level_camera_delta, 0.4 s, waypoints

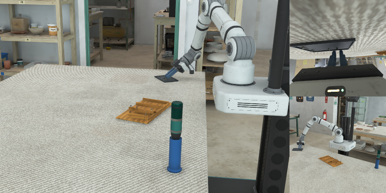R 149 547 2196, -76 58 -31, 38 0 -92, 11. Base. Camera 1335, 0 30 95, 100 -1 0

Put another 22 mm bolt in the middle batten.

R495510500500499500500 B500500500
